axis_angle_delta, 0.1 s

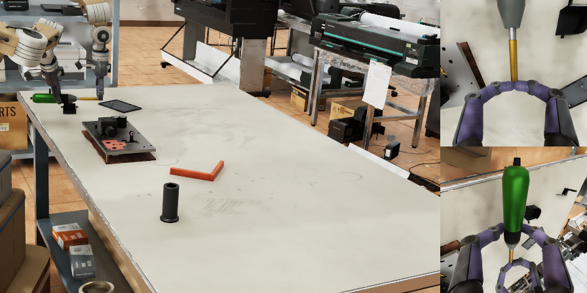R 297 128 856, 7 54 -84, -25 83 51, 21, tips 0 -21 145, 0 17 146. L 432 168 844, -1 1 -100, -27 96 1, 0, tips 0 8 130, 0 -6 130. Base. Camera 833 -2004 1457, 2 94 -33, 100 1 8

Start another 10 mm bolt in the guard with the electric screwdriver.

right position: 0.1 0.0 0.1; rotation: 0.74 0.04 -0.67 0.1; gripper: 0.6; thumb: 0.0 2.7 -1.3; index: 0.0 -3.6 -1.9
left position: -0.1 0.0 0.0; thumb: 0.0 0.2 0.0; index: 0.0 -0.2 0.0
